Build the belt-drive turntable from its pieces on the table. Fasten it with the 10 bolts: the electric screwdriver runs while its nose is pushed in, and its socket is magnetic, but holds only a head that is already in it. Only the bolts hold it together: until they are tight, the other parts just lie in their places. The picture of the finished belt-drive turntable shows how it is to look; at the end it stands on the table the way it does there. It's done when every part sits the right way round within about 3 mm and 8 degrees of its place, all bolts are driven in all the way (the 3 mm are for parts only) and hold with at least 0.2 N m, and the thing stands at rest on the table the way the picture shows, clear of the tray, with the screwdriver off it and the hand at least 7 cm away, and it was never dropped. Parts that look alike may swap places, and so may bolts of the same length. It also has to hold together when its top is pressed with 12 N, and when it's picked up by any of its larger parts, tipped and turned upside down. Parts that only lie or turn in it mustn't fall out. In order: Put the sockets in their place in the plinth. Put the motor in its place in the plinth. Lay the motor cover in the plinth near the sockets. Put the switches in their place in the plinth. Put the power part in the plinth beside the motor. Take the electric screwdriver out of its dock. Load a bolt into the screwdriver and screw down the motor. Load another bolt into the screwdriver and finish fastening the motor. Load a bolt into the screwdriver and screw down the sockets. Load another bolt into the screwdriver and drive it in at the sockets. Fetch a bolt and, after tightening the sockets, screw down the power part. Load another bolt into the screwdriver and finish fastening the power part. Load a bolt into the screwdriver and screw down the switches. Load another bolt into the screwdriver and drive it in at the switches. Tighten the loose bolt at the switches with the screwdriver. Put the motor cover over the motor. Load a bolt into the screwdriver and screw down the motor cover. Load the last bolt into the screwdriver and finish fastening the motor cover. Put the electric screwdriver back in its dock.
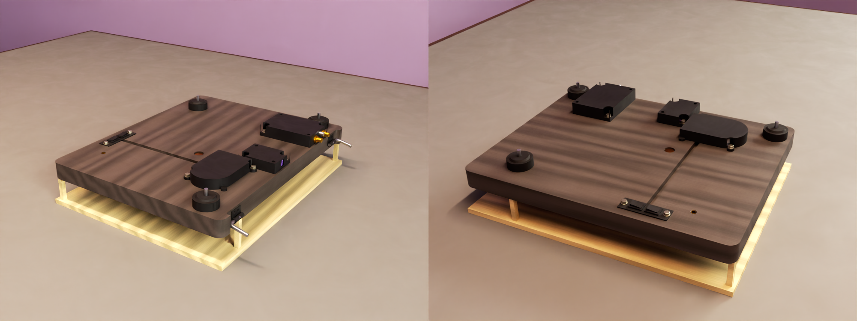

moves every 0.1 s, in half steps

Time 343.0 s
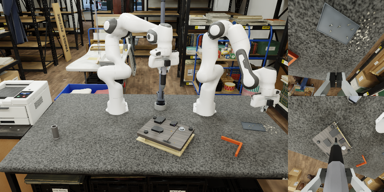C526 R533613573500600498592500540032e452559662 L700677560504599484597500526002e631554627

R534460416 L473462427480534497500
R538472412 L471470429480534497500
R540484408 L471474429478532499500
R542492404 L471480427478532501500
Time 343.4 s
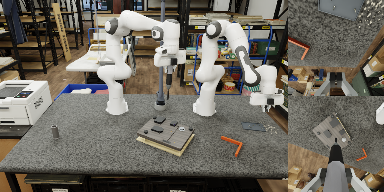C526 R541607555500600499592501540032e457555642 L694670545501595470600500502002e629554628

R540498404 L472484425478532503500
R540498406 L470484425478532503500
R540496406 L470482423478534505500
R542496404 L470482423480534505500
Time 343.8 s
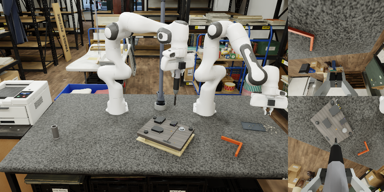C526 R548606537500600499592501540032e460557616 L689667531492590458598500481002e632555623

R540498408500500498500 L468484423480534507500
R540500416 L464486426480532509500
R533502432 L459488428480532509500
R522508453 L453486428480532511500
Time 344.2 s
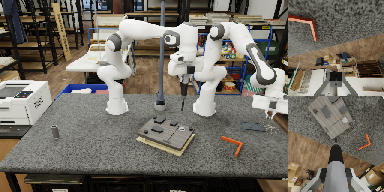C526 R557607517500600499592500540032e466567595 L681664513474582449589500455002e634556615

R513508473 L449486434481534513500
R508502490 L445486443483534513500
L440488453483532515500
L432492459483532515500
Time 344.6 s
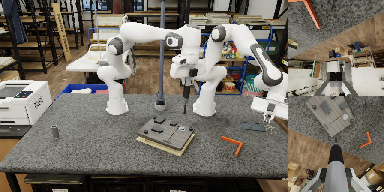C526 R559608513501600499592500540032e468570592 L671661502457574448577500436002e636558607

L428498467485534517500
R500498500 L421500472487534517500
L419500482489532519500
L418500492489532519500
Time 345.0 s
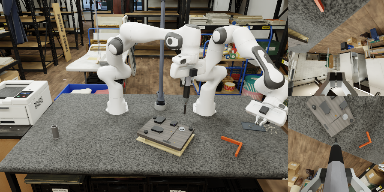C526 R559608514501600498592500540032e468570592 L653660494435561455557500418002e636560601

L420504502489534521500
L418508506491534520500
L420510508493534520500
L422508508493534520500
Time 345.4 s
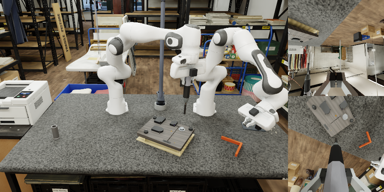C526 R559608514501600498592500540032e468570592 L636661495418548469536500407002e636562596

L422506510495534522500
L419504514497532522500
L417504520499532522500
L415506524499534522500
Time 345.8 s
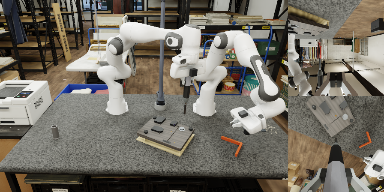C526 R559608514501600498592500540032e468570592 L621662496408536486515500401002e636566589

L419508524499534522500
L421510524501534522500
L423512524503534520500
L417512526503532520500
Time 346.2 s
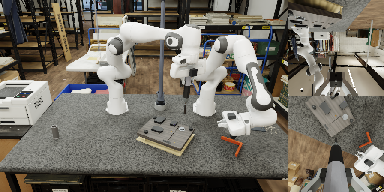C526 R559608514501600498592500540032e468570592 L601664502403520512487500401002e636571580

L409508526503528518500
L401506527503520514500
L397504529502512508500
L395504531
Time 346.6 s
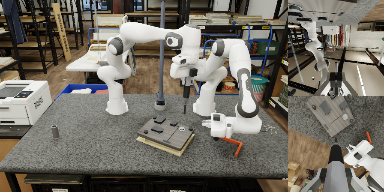C526 R559608514501600499592500540032e468570592 L584666507404510527472500404002e632575576

L401504531
L407506530500500500500
L425510524
L445508517
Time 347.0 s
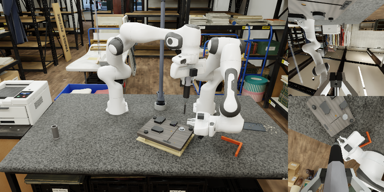C526 R559608514501600499592500540032e468570592 L562667513405509529471500404002e625573577

L468504508
L486502505
hold
hold
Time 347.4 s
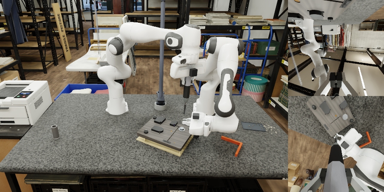C526 R559608514501600499592500540032e468570592 L557668515405509528471500404002e624573577

hold
hold
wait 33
R500506500
R500520500
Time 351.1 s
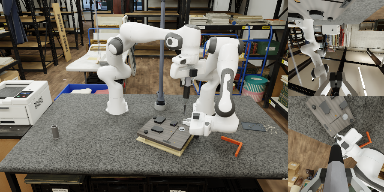C526 R559609514501600498592500540032e468570592 L557668514405509528471500404002e624573577

R498526500
R498524500
R498516500
R500514500
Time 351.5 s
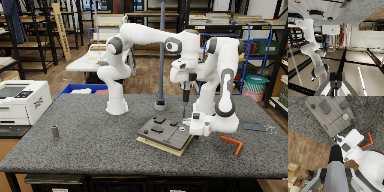C526 R559614514501600499592500540032e467569592 L558668514405509528471500404002e624573577

R500510500
R500508502 L500498500
R498504502
R498504500
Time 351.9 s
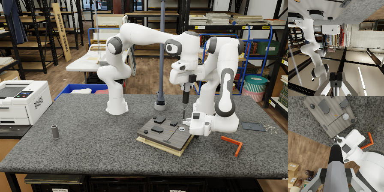C526 R558616514501600499592500540032e467569593 L557668514405509528471500404002e624573577

R500506500
R500508500
R500510502
R500514500
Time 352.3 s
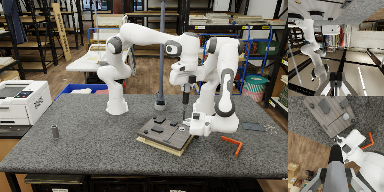C526 R558618514501600498592500540032e467569593 L558668514405509528472500404002e624573577

R500516500
R500518500
R500516502
hold
